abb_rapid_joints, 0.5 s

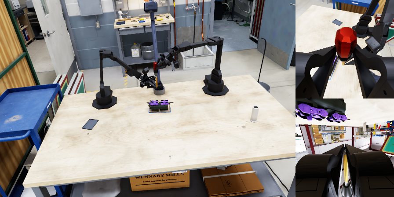R joints 98 10 128 -106 61 -41, 175 -38 154, 77 61 -19, -62 78 0, 2. L joints 72 -3 91 15 38 164, 188 -24 320, 10 -81 -58, -99 -14 3, 30. Camera 1719 -132 1003, -85 1 -52, 7 99 -9
T_ROB_R: MoveAbsJ [97.7,9.5,128.1,-106.3,61.4,-41.0], vmax, fine, tool0;
T_ROB_R: g_MoveTo 1.9;
T_ROB_L: MoveAbsJ [71.8,-2.6,91.1,14.8,38.2,163.9], vmax, fine, tool0;
T_ROB_L: g_MoveTo 30.3;

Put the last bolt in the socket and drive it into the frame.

T_ROB_R: MoveAbsJ [97.7,9.5,128.2,-105.8,61.4,-41.0], vmax, fine, tool0;
T_ROB_R: g_MoveTo 0.0;
T_ROB_L: MoveAbsJ [71.9,-2.6,91.9,15.1,37.0,163.6], vmax, fine, tool0;
T_ROB_L: g_MoveTo 19.9;
